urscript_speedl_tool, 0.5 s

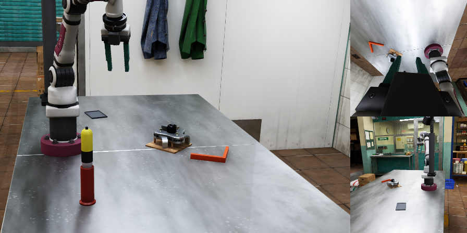R -166 253 1402, 3 93 37, -100 1 5, 42. Camera 1391, 1 28 96, 100 -4 0

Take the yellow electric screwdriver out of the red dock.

speedl(in_tool([0.213, 0.069, -0.032, -0.01, 0.42, -0.04]), a=5)
rq_move(107)
